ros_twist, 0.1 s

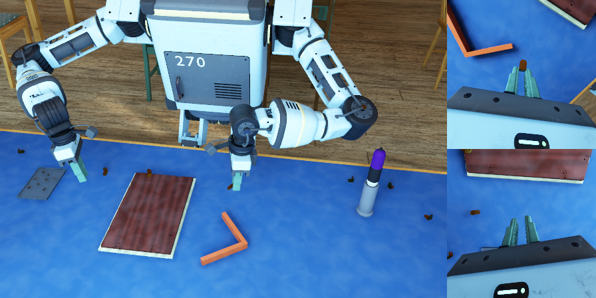R 430 -304 106, 1 21 -98, 95 30 8, 16. L 388 134 99, 0 -8 -100, -98 -22 1, 13. Base. Camera 1293 247 878, -80 -13 -59, -16 99 0

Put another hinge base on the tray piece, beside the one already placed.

right_twist: {linear: {x: -0.071, y: 0.180, z: 0.055}, angular: {x: 0.81, y: -0.37, z: 1.05}}
right_gripper: {position: 0.015}
left_twist: {linear: {x: -0.027, y: -0.115, z: 0.025}, angular: {x: -0.86, y: -0.04, z: -0.21}}
left_gripper: {position: 0.000}
cmd_vel: {linear: {x: 0.000, y: 0.000}, angular: {z: 0.00}}
